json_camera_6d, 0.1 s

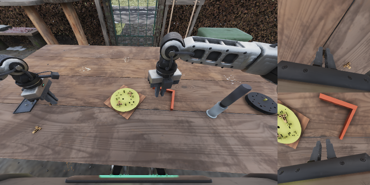R 94 5 423, 1 65 76, 98 -14 12, 15. L -431 42 472, 0 64 77, 27 74 -62, 8. Base. Head 0 50. Camera 433, 0 -64 -77
{"right": {"position": [0.094, 0.005, 0.423], "rotation": [-0.183, -0.746, 0.640, 0.983, -0.143, 0.115], "gripper": 0.015}, "left": {"position": [-0.431, 0.042, 0.472], "rotation": [0.963, -0.206, 0.172, 0.268, 0.737, -0.620], "gripper": 0.008}, "base": [0.000, 0.000, 0.000], "head": [0.000, 0.874]}

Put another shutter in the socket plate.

{"right": {"position": [0.095, 0.005, 0.423], "rotation": [-0.184, -0.746, 0.640, 0.983, -0.143, 0.116], "gripper": 0.015}, "left": {"position": [-0.396, 0.019, 0.450], "rotation": [0.997, -0.073, 0.036, 0.079, 0.766, -0.637], "gripper": 0.006}, "base": [0.000, 0.000, 0.000], "head": [-0.001, 0.872]}
